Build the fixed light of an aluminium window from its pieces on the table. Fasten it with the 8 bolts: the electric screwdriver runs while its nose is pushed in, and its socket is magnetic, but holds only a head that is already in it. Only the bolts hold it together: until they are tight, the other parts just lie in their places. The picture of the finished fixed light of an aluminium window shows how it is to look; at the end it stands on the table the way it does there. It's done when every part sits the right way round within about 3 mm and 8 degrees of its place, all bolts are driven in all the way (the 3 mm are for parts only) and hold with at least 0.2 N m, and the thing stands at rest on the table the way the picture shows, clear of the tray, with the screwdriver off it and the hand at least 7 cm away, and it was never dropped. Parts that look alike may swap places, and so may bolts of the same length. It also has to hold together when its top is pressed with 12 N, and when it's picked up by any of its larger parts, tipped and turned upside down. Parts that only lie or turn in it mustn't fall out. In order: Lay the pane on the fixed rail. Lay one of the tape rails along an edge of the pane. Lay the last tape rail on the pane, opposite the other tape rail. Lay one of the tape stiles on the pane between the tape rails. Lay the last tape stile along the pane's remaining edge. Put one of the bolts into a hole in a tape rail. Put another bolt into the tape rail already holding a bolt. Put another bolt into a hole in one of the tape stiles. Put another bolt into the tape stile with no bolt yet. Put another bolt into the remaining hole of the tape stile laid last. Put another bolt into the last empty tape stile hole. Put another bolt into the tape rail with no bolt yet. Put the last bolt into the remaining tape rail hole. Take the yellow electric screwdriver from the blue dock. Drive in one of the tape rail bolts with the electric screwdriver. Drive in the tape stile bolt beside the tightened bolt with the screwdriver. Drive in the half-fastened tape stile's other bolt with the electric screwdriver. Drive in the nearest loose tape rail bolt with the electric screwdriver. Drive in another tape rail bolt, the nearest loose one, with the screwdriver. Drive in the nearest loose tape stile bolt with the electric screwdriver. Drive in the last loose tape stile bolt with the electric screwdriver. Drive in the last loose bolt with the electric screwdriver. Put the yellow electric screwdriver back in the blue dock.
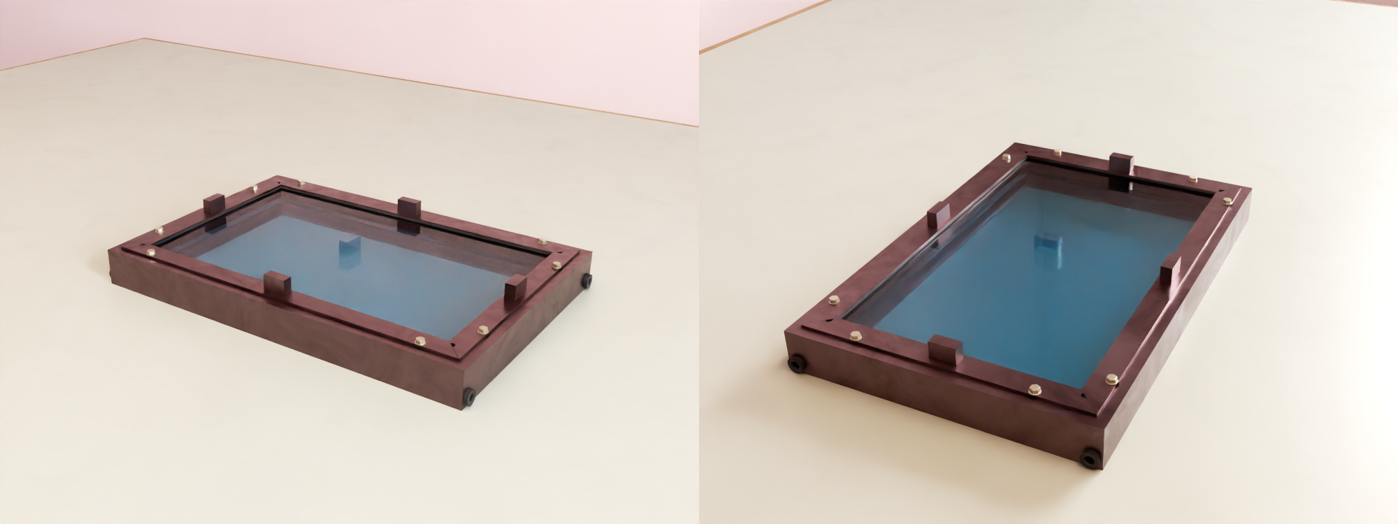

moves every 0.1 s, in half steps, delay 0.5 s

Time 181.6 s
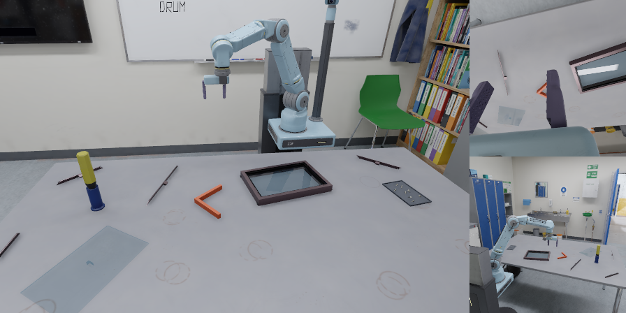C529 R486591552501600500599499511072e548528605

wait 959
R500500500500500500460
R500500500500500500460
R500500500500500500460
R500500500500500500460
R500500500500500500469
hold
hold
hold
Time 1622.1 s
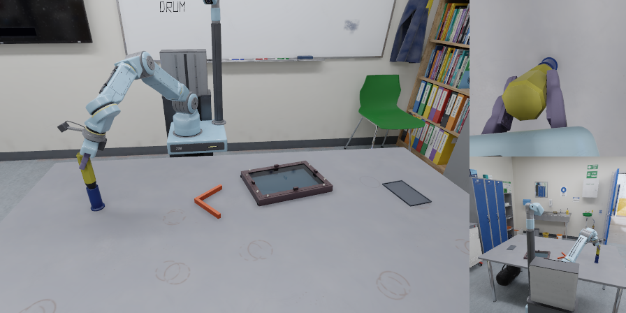C529 R371619458453587484469500595034e404555544

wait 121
R500492500
R500476500
R500452500
R503434501
R502426499
R501426497
R499422496
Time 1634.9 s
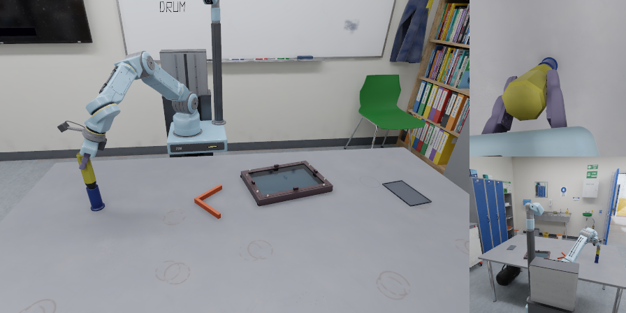C529 R371618458453587485469500595034e404555545

R498418501
R498412501
R499410498
R501422497
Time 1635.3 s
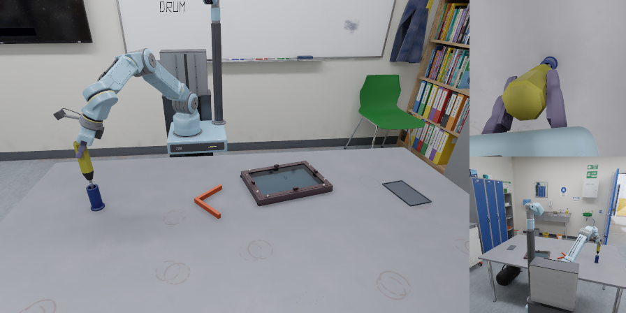C529 R371605458453587485469500595034e406553546

R500444500
R500468500
R500486500
R500496500
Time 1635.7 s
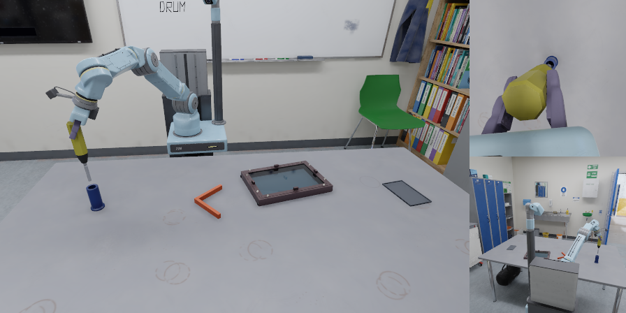C529 R371584457454587485468500595034e409554544

hold
hold
hold
hold
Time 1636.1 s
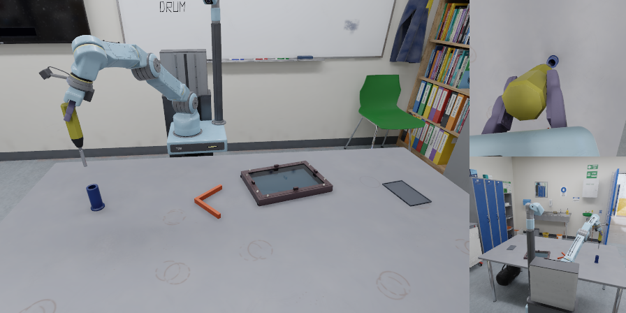C529 R371576457454587484468500595034e411557541

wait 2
B500504500
B500512500
B500523500
B501532500
B501541500
B501547500
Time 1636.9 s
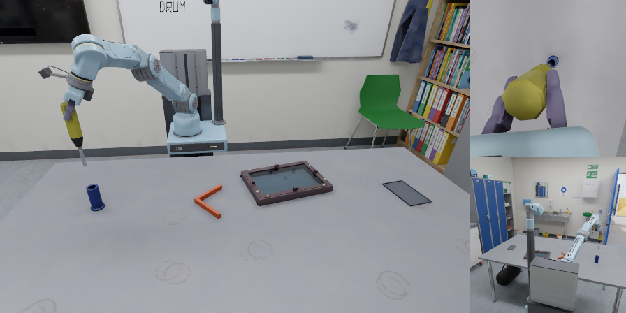C529 R371576457453587485469500595034e411557541

B501554500
B501559500
B502562499
B501565499
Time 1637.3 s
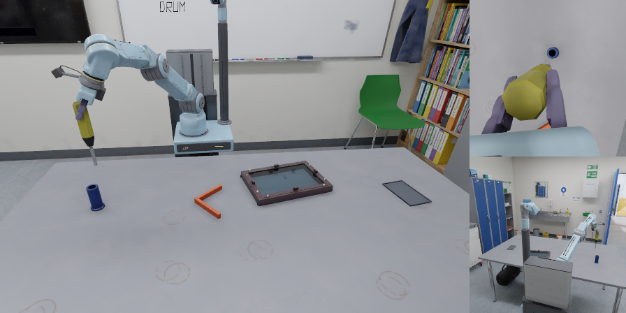C529 R387577459453587485469500595034e424557542

B501566500
B502565500
B501563500
B501560500
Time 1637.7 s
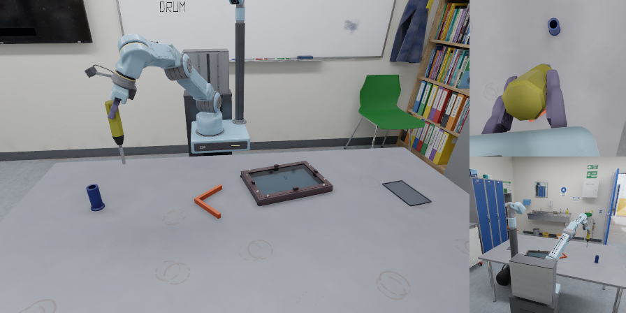C529 R409576461453587485469500595034e449557545

B501555500
B501549500
B501543500
B501535500
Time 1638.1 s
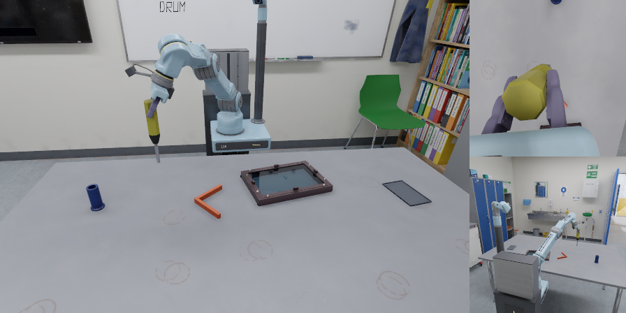C529 R441576464453587485469500595034e478557547

B501525500
B500516499
hold
hold
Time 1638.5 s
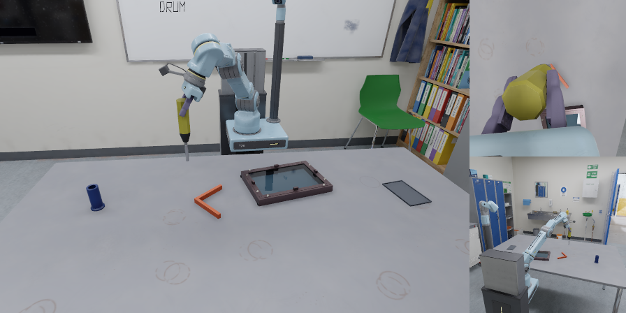C529 R462576466453587485469500595034e500557550

hold
hold
hold
hold
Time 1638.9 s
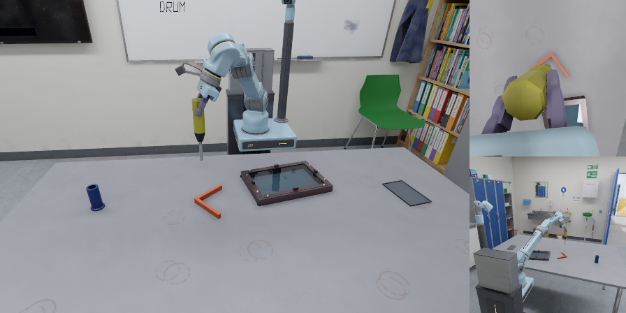C529 R467576466453587485469500595034e507557550

hold
hold
hold
hold
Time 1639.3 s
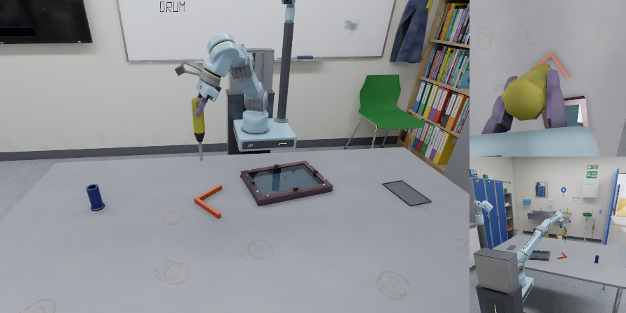C529 R467576466453587485469500595034e507557550

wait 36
R509502505
R521512515500502500500
R536520527500504500500
R549528537499504498500
R555534541499506498500
R559538546499506498500
R565542545499506498500
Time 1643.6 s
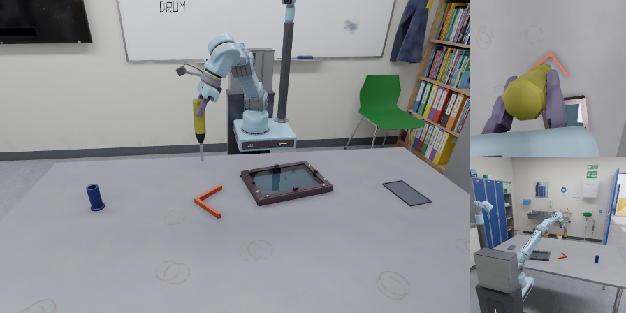C529 R469578468453587485470500595034e508553553

R570542552500508500500
R573544553500508500500
R572544551499508498500
R571544549499508498500
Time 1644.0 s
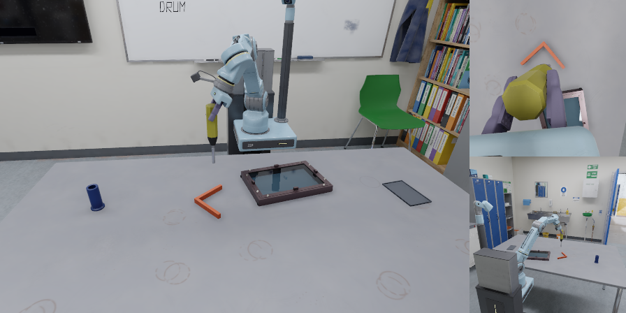C529 R482587477453587487474500597034e512541564

R568544548500508500500
R564544548500506500500
R551534538500506500500
R539524528
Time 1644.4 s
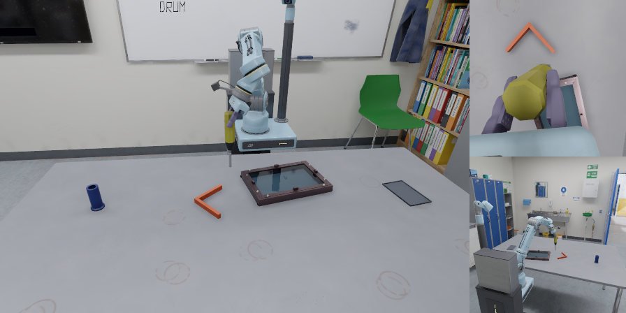C529 R496596487452587489479501598034e518534573

R520510513501502497500
hold
hold
R500498500
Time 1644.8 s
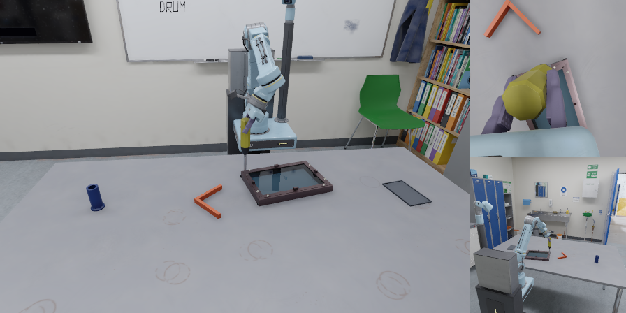C529 R510606498452587492485500599034e523531576

hold
hold
hold
hold
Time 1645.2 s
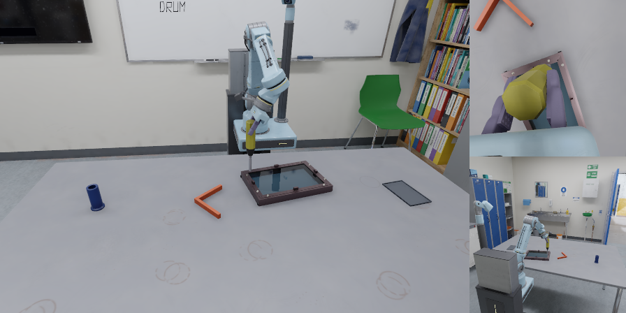C529 R511607499453588493485500599034e524530577

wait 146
R501498502497500503500
R500500506495500504500
R501502508495500504500
R501502508493500505500
R503504507493500505500
R502504510493500505500
R502504510494500507500
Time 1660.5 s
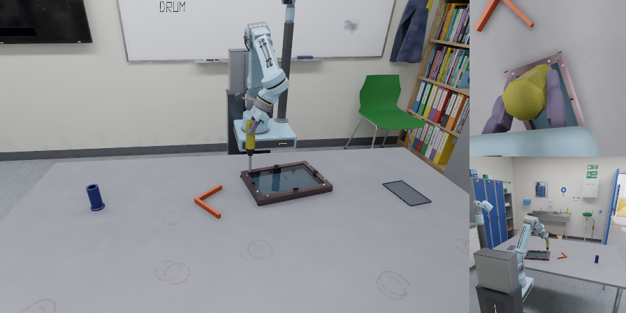C529 R511608500451587492485501599034e524530577

R501502508496500506500
R502504506497500503500
R501504502
R503504501e493502498
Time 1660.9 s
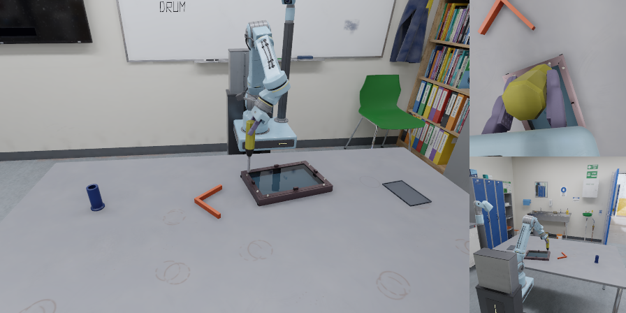C529 R512609501448585488485505599034e525529579

R503504501
hold
hold
hold
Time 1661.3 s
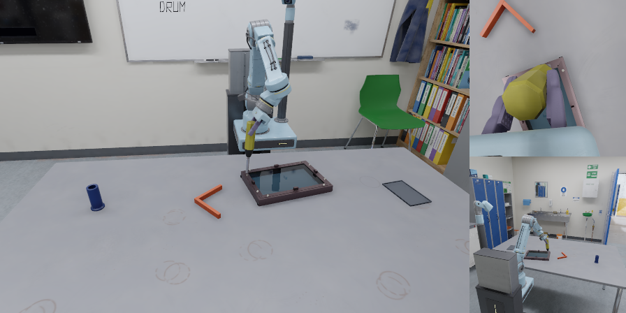C529 R512610503445583486485507599034e526528580

hold
hold
hold
R500498500498500501500
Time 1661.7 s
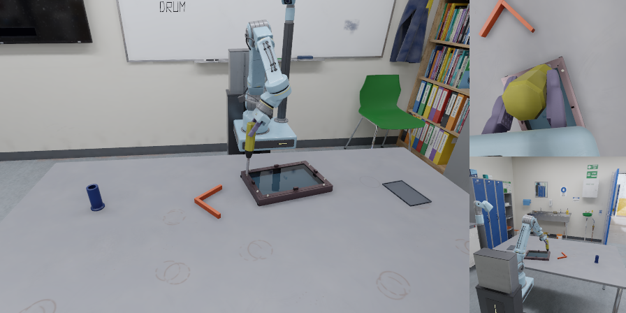C529 R512611503445583486485507599034e525529580

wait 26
R502500499
R502502499
R499504498
R499504498
R500504500
R501502502
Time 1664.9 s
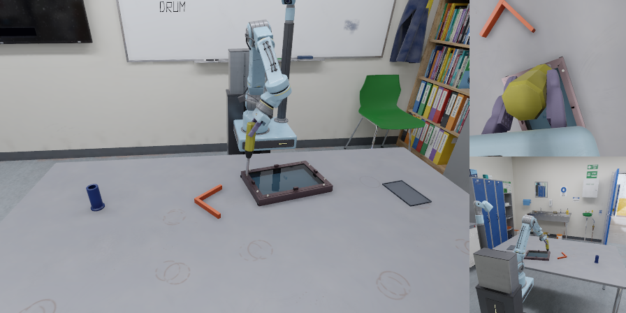C529 R512611503445582486485507599034e525529579

hold
R499502498
R496500495503500497500
R492500490504500494500
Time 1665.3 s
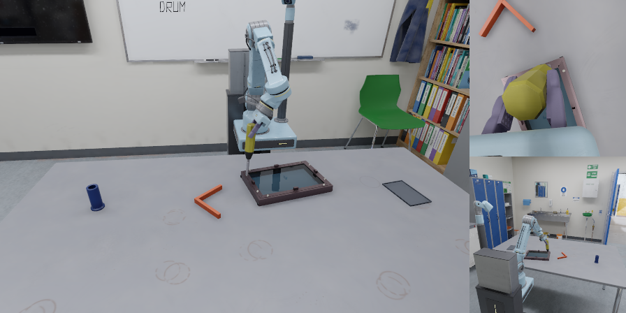C529 R512612502445582486485507599034e525529579

R489500489506500493500
R489498487508500493500
R489498489506500493500
R492500490504500494500
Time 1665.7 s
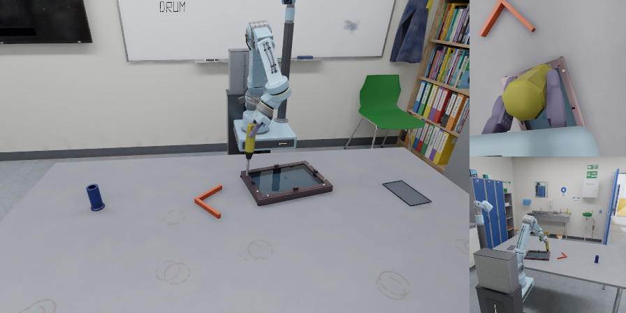C529 R511612502446583487485506599034e525529579

R495500493503500497500
R496500495503500497500
hold
hold
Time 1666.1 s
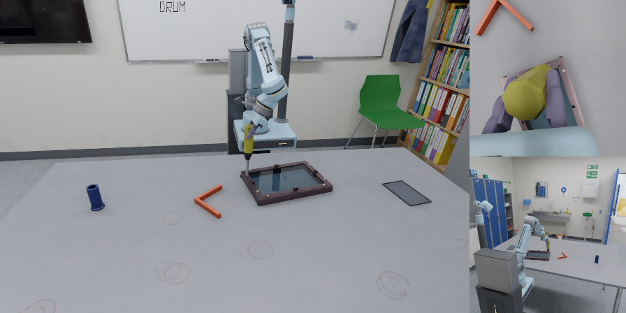C529 R509612500450586491486502599034e523531576

hold
hold
hold
hold
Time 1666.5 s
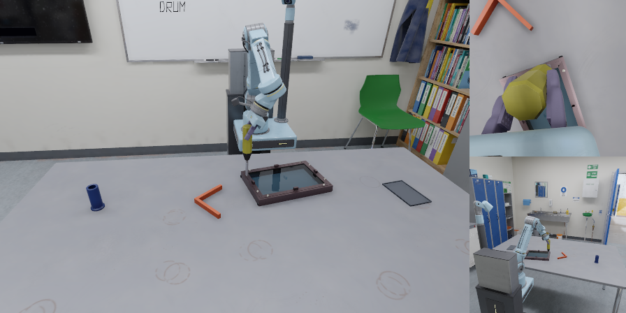C529 R508612499452588493486500599034e522532575

hold
hold
hold
hold
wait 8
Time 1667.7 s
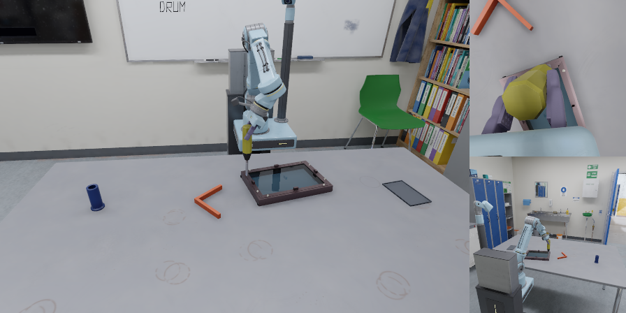C529 R508612499452588493486500599034e522532575

hold
hold
hold
hold
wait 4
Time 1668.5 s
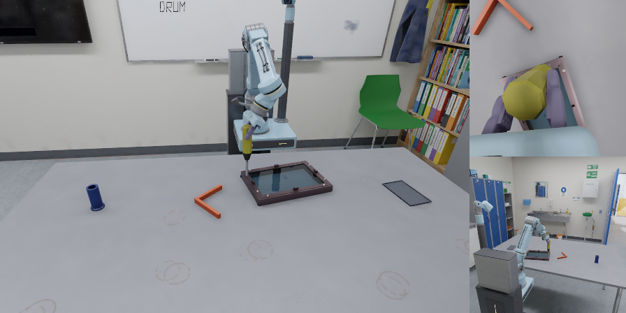C529 R508612499452588493486500599034e522532575

hold
hold
hold
hold
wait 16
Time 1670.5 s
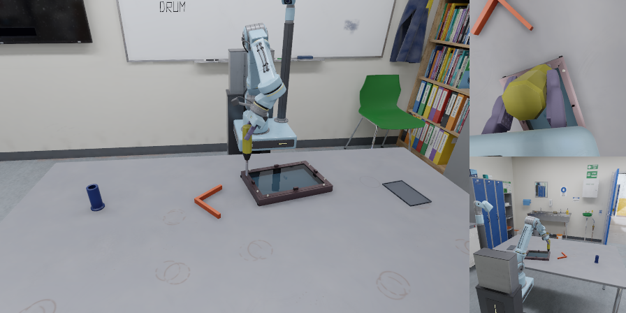C529 R508612499452588493486500599034e522532575

hold
hold
hold
hold
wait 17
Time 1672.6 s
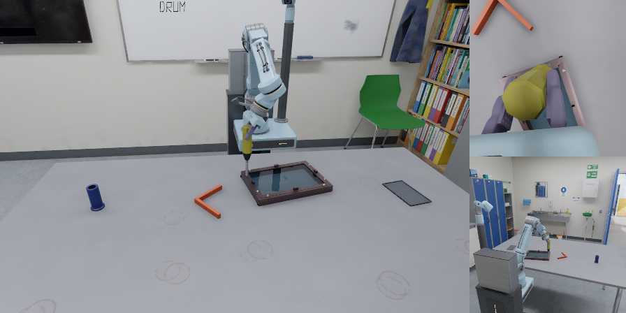C529 R508612499452588493486500599034e522532575

hold
hold
hold
hold
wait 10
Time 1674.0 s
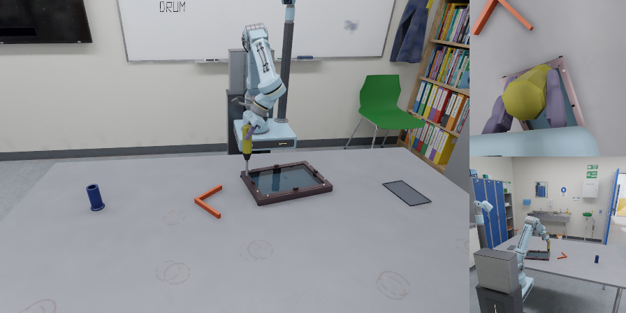C529 R508612499452588493486500599034e522532575

hold
hold
hold
hold
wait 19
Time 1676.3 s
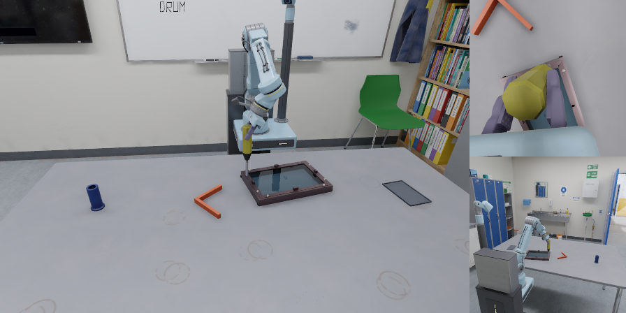C529 R508612499452588493486500599034e522532575

hold
hold
hold
hold
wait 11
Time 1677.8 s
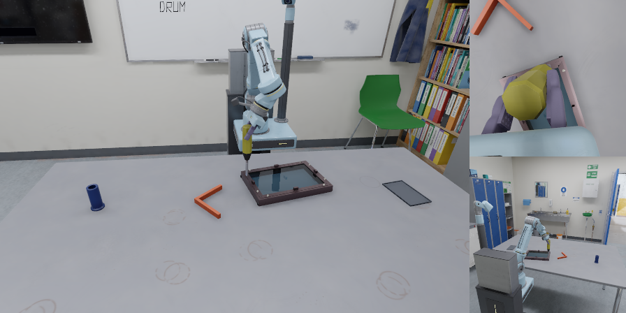C529 R508612499452588493486500599034e522532575

hold
hold
hold
hold
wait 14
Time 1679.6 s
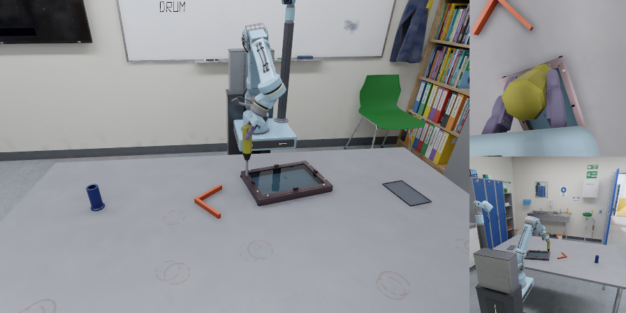C529 R508612499452588493486500599034e522532575

hold
hold
hold
hold
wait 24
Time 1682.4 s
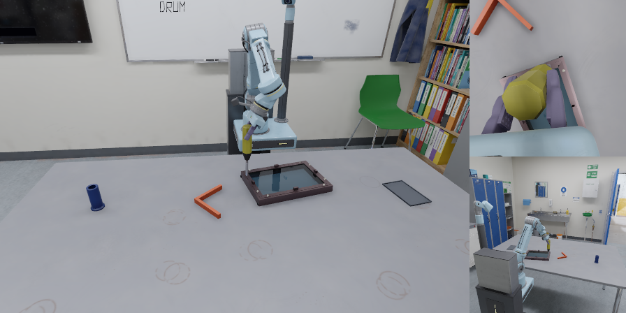C529 R508612499452588493486500599034e522532575

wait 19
R500504500
hold
R500506500
hold
hold
R500506500
hold
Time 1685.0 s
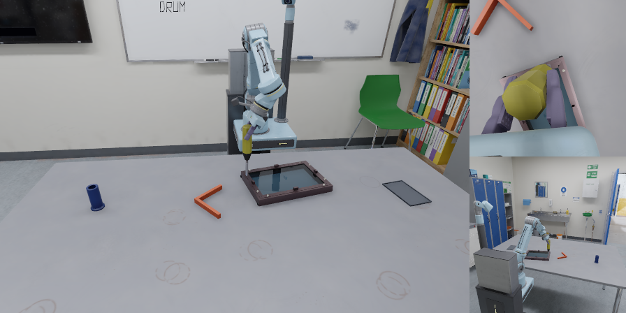C529 R508612499452588493486500599034e522532575

hold
hold
R500506500
hold
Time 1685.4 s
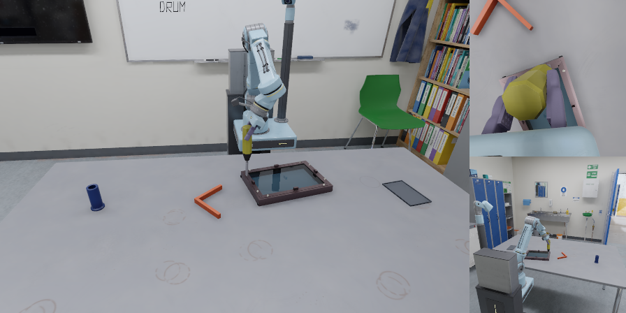C529 R508612499452588493486500599034e522532575

R500506500
R500506500
hold
R500508500
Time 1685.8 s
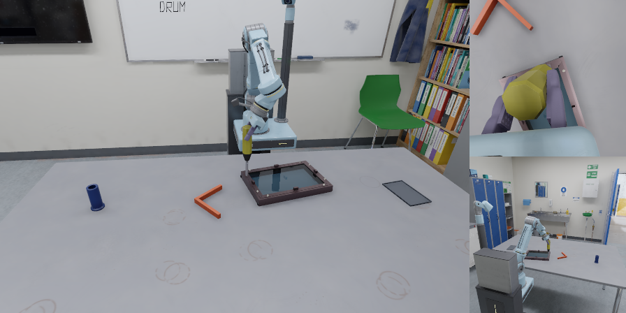C529 R508613499452587493486500599034e522532575

hold
hold
hold
hold
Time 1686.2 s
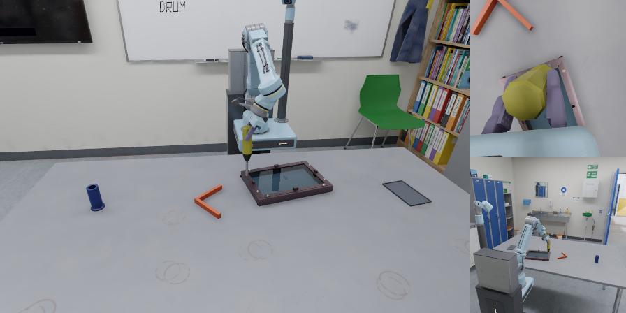C529 R508613499452587493486500599034e522532575

R500506500
R500508500
hold
hold
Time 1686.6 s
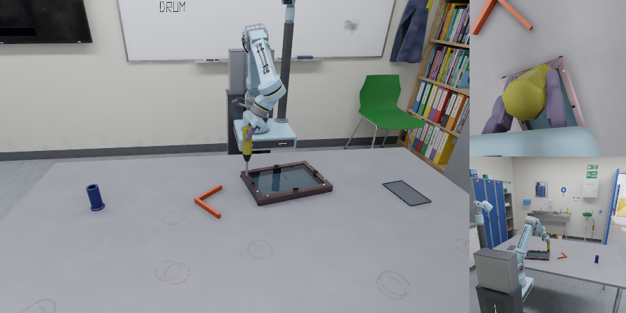C529 R508613499452587493486501599034e522532575

hold
hold
hold
R500508500
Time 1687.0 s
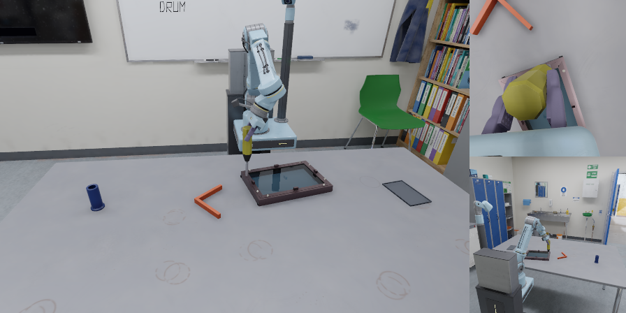C529 R508613499452587493486501599034e522532575

hold
hold
hold
hold
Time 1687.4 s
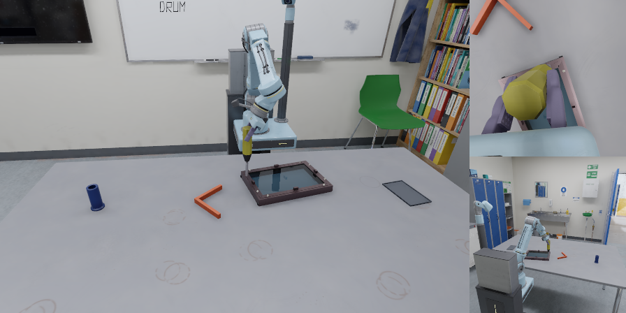C529 R508613499452587493486501599034e522532575

hold
R500508500
hold
hold
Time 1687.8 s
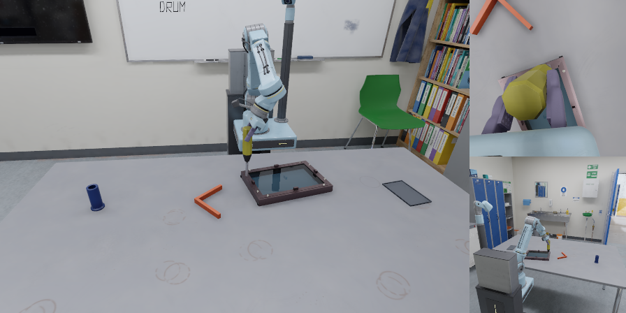C529 R509614499452587492485500599034e522532575

hold
hold
hold
hold
